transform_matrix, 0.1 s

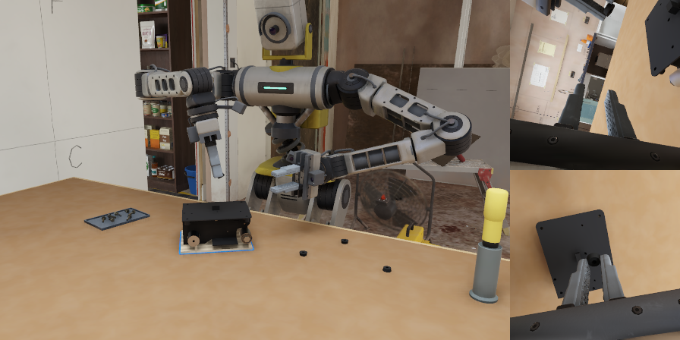R 470 36 180, -2 24 -97, 77 62 14, 16. L 419 166 161, 95 -31 -1, -4 -6 -100, 28. Base. Camera 1280 602 418, -84 -48 -23, -50 87 0
right matrix: -0.639 0.769 -0.020 0.470 0.744 0.624 0.237 0.036 0.195 0.137 -0.971 0.180; gripper: 0.016
left matrix: -0.313 -0.035 0.949 0.419 -0.947 -0.062 -0.314 0.166 0.070 -0.997 -0.014 0.161; gripper: 0.028
base: 0.000 0.000 0.000

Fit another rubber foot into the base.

right matrix: -0.739 0.665 0.108 0.506 0.671 0.741 0.028 0.017 -0.061 0.093 -0.994 0.155; gripper: 0.011
left matrix: -0.329 -0.203 0.922 0.450 -0.939 0.175 -0.296 0.190 -0.101 -0.963 -0.248 0.148
